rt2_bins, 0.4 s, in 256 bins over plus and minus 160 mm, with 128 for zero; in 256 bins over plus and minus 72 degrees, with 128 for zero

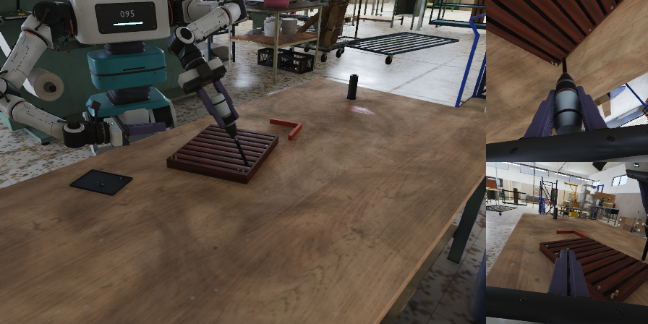R 440 -10 100, -1 99 -10, 100 0 -1, 2. L 667 117 180, 62 24 -75, -5 96 26, 37. Base. Camera 1524 -322 559, -77 44 -47, 49 87 0

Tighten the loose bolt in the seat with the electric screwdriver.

0 128 128 128 128 128 128 255 101 106 158 122 136 128 254 128 128 128
